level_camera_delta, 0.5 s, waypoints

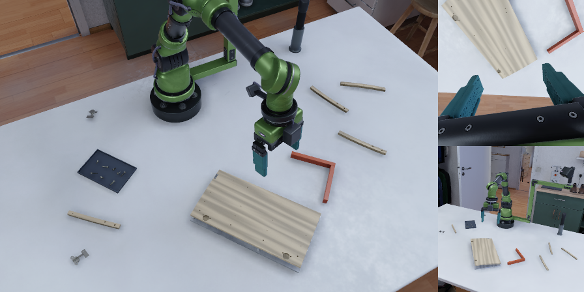R 126 697 479, 9 99 -9, 74 0 68, 94. Camera 967, 0 81 59, 100 0 0

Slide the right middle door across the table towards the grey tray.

R600642418489469488500
